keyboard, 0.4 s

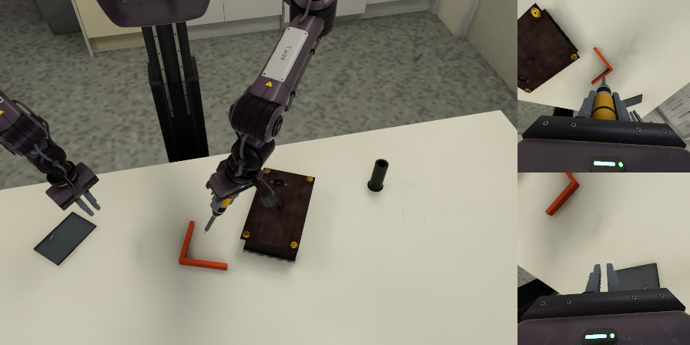R -439 956 677, 22 98 -1, -64 14 -75, 11. L -87 821 598, -35 93 8, -75 -23 -63, 30. Base. Camera 1100, -1 77 64, 100 1 0

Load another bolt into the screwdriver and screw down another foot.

R> a89 f13 s3 i4 e27 j6 L> d81 r10 s13 k3 l11 x30
